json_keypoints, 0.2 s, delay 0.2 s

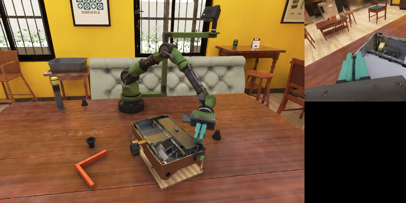R 552 236 137, 83 -47 -28, -50 -87 -1, 8. Camera 1075 -6 535, -90 12 -42, 13 99 1
{"arm": {"points": [451.5, 293.2, 171.1, 558.5, 248.5, 137.1, 544.5, 224.0, 137.0]}}

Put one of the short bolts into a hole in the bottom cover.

{"arm": {"points": [451.5, 294.5, 165.5, 556.5, 246.3, 131.5, 546.6, 228.9, 131.4]}}
